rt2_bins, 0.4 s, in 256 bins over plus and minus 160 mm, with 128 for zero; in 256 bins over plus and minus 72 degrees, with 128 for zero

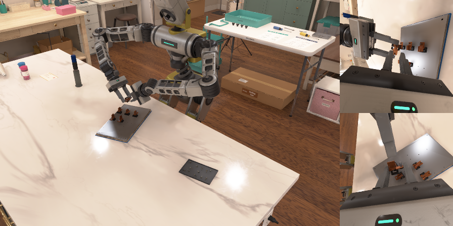R 377 -77 876, 0 72 -70, 100 0 0, 37. L 376 -34 897, 0 -79 -61, -2 61 -79, 18. Base. Camera 1246 1035 1683, -62 -56 -54, -67 74 0

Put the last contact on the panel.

0 128 128 128 128 128 128 183 127 119 123 128 129 129 228 128 128 128
